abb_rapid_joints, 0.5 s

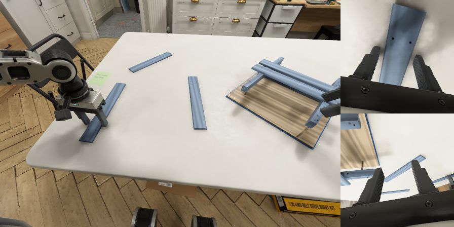R joints 116 89 -100 119 -67 78 151, 376 -302 186, 25 43 -87, -87 50 0, 47. L joints 104 66 -120 115 88 -72 45, 385 299 14, 0 -1 -100, 4 100 -1, 57. Torso joints 294. Base. Head 7 49. Camera 117 9 404, 65 8 -76, 12 -99 0
T_ROB_R: MoveAbsJ [116.1,88.8,-100.1,118.9,-67.4,77.6,151.2], vmax, fine, tool0;
T_ROB_R: g_MoveTo 47.2;
T_ROB_L: MoveAbsJ [104.4,66.2,-120.2,114.7,88.1,-71.8,45.0], vmax, fine, tool0;
T_ROB_L: g_MoveTo 56.7;
Set_torso [293.6];
Set_base [0.0,0.0,0.0];
Set_head [7.1,49.1];

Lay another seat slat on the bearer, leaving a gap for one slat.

T_ROB_R: MoveAbsJ [116.2,88.7,-100.1,118.8,-67.2,77.8,151.3], vmax, fine, tool0;
T_ROB_L: MoveAbsJ [103.9,66.5,-119.3,114.7,88.1,-72.4,44.9], vmax, fine, tool0;
T_ROB_L: g_MoveTo 29.7;
Set_torso [291.5];
